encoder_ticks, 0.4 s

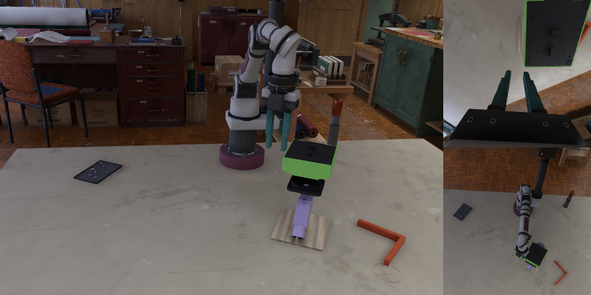R joints 2 42 48 -35 111 -4, 499 -20 284, 0 0 -100, 56 83 0, 27. Camera 1390 -289 674, -91 14 -40, 14 99 3
2076,2520,2595,1647,3306,2001,27

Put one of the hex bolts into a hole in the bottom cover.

2197,2520,2661,1685,3213,2002,35
